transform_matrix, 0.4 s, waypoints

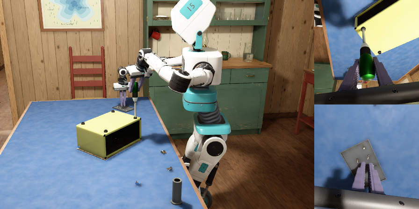R 557 -400 40, 1 -5 -100, 96 29 0, 9. L 426 150 320, 28 -46 -85, 86 52 0, 38. Base. Camera 288 1880 829, 0 -95 -33, -100 -1 1
right matrix: -0.290 0.957 0.012 0.557 0.956 0.290 -0.047 -0.400 -0.049 -0.002 -0.999 0.040; gripper: 0.009
left matrix: -0.436 0.856 0.277 0.426 0.725 0.516 -0.455 0.150 -0.533 0.002 -0.846 0.320; gripper: 0.038
base: 0.000 0.000 0.000

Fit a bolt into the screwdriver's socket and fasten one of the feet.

right matrix: -0.289 0.957 0.012 0.556 0.956 0.290 -0.047 -0.400 -0.049 -0.002 -0.999 0.040; gripper: 0.010
left matrix: -0.435 0.856 0.278 0.426 0.725 0.516 -0.456 0.150 -0.534 0.003 -0.845 0.323; gripper: 0.000
